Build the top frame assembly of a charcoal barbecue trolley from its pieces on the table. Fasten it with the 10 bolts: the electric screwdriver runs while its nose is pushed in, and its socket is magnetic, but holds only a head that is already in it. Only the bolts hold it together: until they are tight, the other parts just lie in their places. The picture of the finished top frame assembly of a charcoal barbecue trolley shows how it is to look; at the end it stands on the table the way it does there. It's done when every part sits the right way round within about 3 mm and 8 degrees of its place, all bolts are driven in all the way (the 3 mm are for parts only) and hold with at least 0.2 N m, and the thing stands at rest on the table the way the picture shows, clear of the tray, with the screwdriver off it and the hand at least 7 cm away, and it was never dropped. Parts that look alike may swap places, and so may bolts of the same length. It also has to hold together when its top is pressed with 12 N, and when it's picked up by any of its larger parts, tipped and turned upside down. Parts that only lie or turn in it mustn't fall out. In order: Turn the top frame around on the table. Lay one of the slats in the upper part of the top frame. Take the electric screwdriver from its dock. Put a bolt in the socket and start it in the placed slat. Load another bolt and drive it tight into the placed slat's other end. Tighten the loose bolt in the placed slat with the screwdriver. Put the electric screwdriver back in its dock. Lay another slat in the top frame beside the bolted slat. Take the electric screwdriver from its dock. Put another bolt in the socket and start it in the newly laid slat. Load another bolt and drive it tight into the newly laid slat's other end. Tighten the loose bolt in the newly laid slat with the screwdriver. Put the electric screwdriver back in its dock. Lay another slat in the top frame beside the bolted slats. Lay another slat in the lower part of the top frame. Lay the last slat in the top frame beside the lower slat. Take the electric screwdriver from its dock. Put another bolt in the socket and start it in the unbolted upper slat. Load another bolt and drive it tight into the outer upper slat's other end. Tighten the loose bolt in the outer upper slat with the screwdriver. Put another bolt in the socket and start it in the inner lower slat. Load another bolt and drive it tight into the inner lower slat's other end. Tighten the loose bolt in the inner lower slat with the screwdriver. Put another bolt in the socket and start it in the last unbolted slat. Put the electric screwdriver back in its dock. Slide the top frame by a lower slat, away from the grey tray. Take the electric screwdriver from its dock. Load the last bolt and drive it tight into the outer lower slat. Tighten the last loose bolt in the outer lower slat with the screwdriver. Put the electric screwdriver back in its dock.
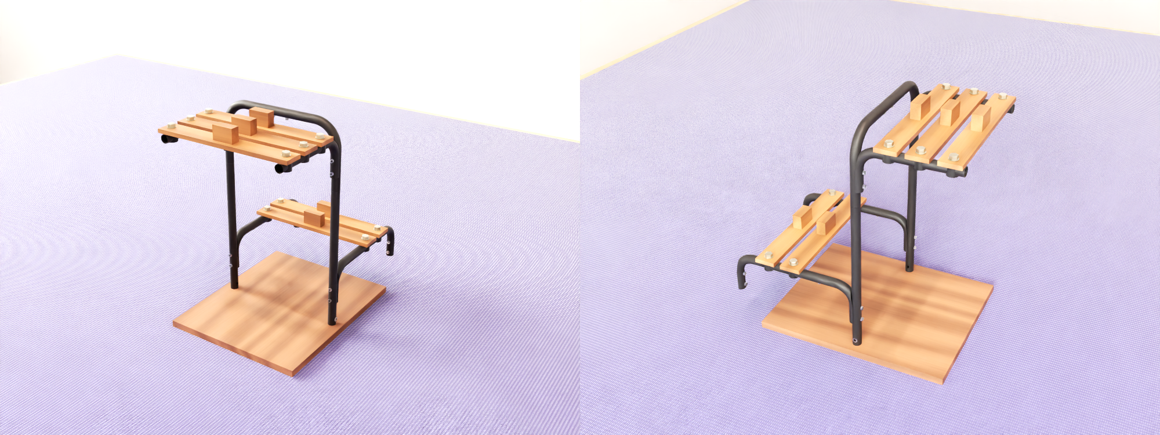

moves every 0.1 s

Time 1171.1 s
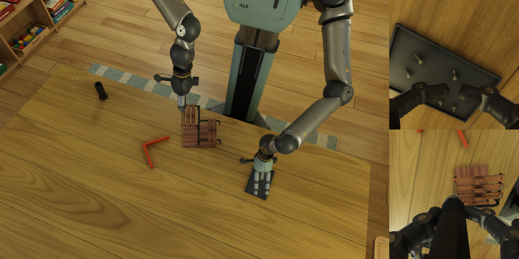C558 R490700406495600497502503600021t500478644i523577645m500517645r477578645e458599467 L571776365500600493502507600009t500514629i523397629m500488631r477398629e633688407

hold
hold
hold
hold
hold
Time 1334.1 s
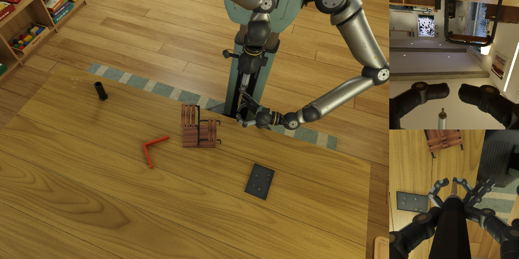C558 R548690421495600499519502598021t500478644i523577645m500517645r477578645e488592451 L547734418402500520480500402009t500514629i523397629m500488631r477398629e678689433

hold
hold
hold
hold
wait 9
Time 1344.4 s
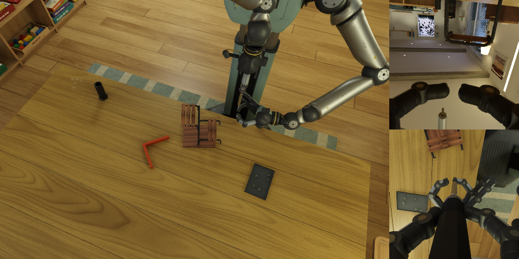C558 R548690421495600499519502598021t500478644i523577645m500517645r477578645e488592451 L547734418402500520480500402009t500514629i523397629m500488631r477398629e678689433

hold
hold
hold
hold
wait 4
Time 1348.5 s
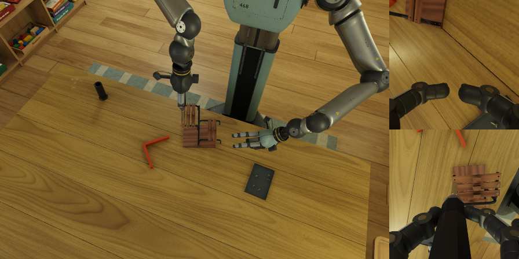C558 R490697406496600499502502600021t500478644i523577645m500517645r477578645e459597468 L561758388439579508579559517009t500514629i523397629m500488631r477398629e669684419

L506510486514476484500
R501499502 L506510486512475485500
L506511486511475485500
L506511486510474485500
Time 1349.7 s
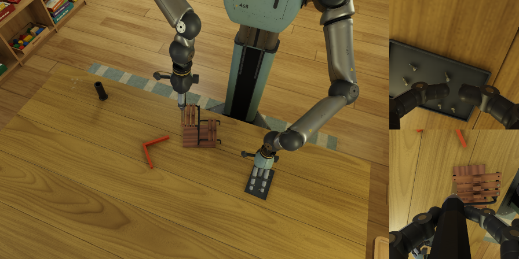C558 R490697406496600498502502600021t500478644i523577645m500517645r477578645e459597468 L570774368494600495515506599009t500514629i523397629m500488631r477398629e639689409

L504507492499484493500
L502503496498490496500
L501501500499495498500
hold
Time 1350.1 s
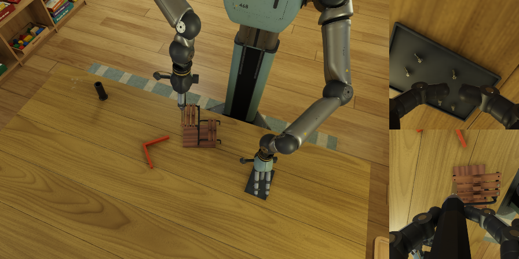C558 R490697406496600498502502600021t500478644i523577645m500517645r477578645e459597468 L571776366500600494501506600009t500514629i523397629m500488631r477398629e633689408

L500499501
hold
hold
hold
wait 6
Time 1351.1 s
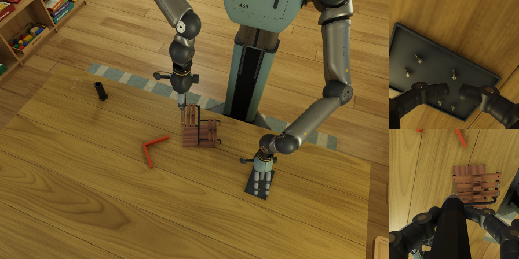C558 R490697406496600498502502600021t500478644i523577645m500517645r477578645e459597468 L571776366500600494502506600009t500514629i523397629m500488631r477398629e633689408

hold
hold
hold
hold
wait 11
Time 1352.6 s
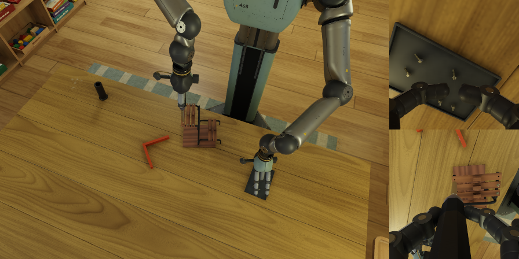C558 R490697406496600498502502600021t500478644i523577645m500517645r477578645e459597468 L571776366500600494502506600009t500514629i523397629m500488631r477398629e633689408

hold
hold
hold
hold
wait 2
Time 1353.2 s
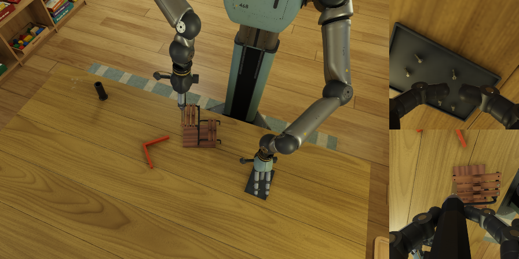C558 R490697406496600498502502600021t500478644i523577645m500517645r477578645e459597468 L571776366500600494502506600009t500514629i523397629m500488631r477398629e633689408

hold
hold
hold
hold
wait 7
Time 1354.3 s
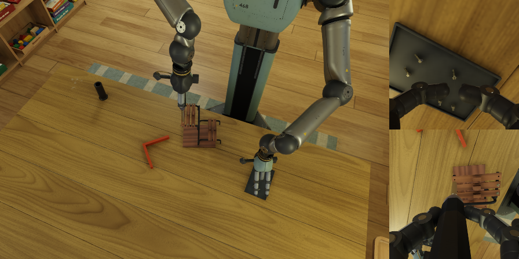C558 R490697406496600498502502600021t500478644i523577645m500517645r477578645e459597468 L571776366500600494502506600009t500514629i523397629m500488631r477398629e633689408

hold
hold
hold
hold
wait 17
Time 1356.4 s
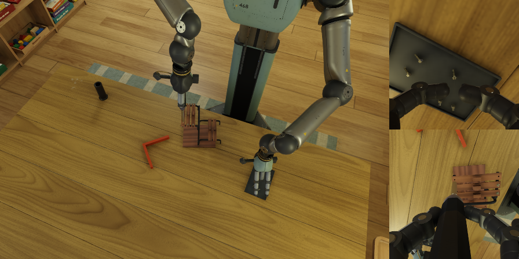C558 R490697406496600498502502600021t500478644i523577645m500517645r477578645e459597468 L571776366500600494502506600009t500514629i523397629m500488631r477398629e633689408

hold
hold
hold
hold
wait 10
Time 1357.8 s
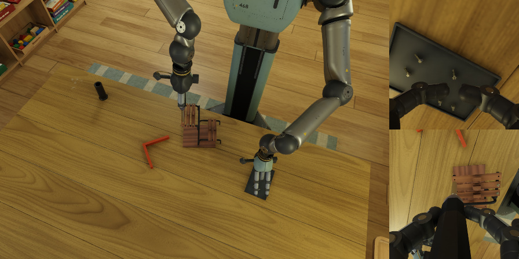C558 R490697406496600498502502600021t500478644i523577645m500517645r477578645e459597468 L571776366500600494502506600009t500514629i523397629m500488631r477398629e633689408

hold
hold
hold
hold
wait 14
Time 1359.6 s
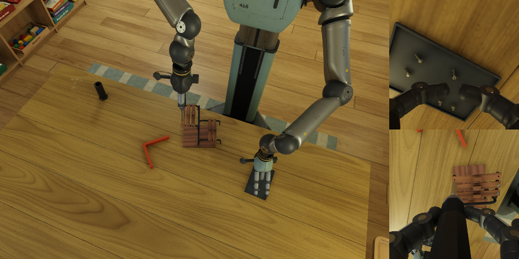C558 R490697406496600498502502600021t500478644i523577645m500517645r477578645e459597468 L571776366500600494502506600009t500514629i523397629m500488631r477398629e633689408

hold
hold
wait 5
R500500501
R500502501
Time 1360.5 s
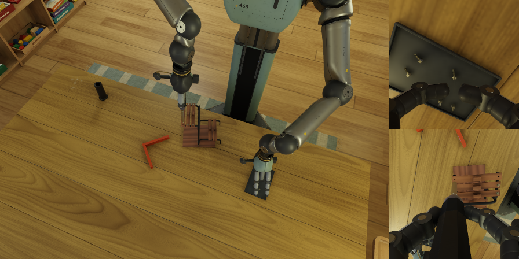C558 R490697406496600498502502600021t500478644i523577645m500517645r477578645e459597467 L571776366500600494502506600009t500514629i523397629m500488631r477398629e633689408

R500505501
R500505501
R500504502
R500502502
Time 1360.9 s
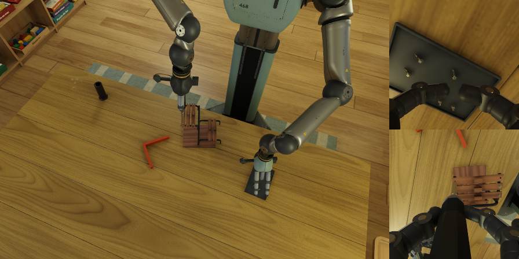C558 R490700406495600498502502600021t500478644i523577645m500517645r477578645e458599467 L571776365500600494502506600009t500514629i523397629m500488631r477398629e633689408

hold
hold
hold
hold
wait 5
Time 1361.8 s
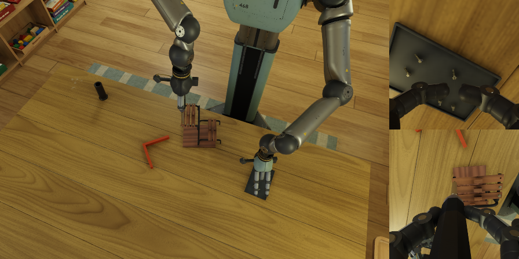C558 R490700406496600498502502600021t500478644i523577645m500517645r477578645e458599467 L571776366500600494502506600009t500514629i523397629m500488631r477398629e633689408

hold
hold
hold
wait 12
R501499502
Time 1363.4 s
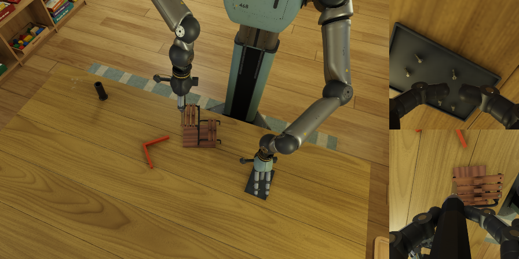C558 R490700406496600498502502600021t500478644i523577645m500517645r477578645e458599467 L571776366500600494502506600009t500514629i523397629m500488631r477398629e633689408

R501500501
R500500501
R500500501
R501500502
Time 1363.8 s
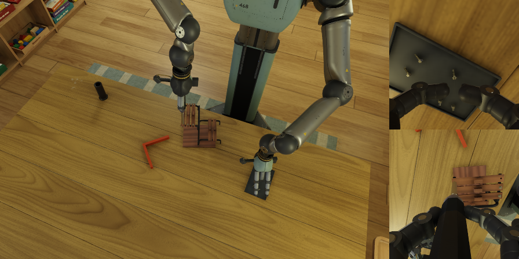C558 R490701406496600498502502600021t500478644i523577645m500517645r477578645e458599467 L571776365500600494502506600009t500514629i523397629m500488631r477398629e633689408

R501500502
R501500501
R501500501
R500498501
hold
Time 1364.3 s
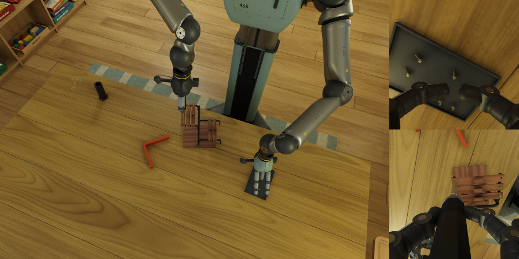C558 R490701406496600498502502600021t500478644i523577645m500517645r477578645e458600466 L571776366500600494502506600009t500514629i523397629m500488631r477398629e633689408

hold
hold
R501498502
hold
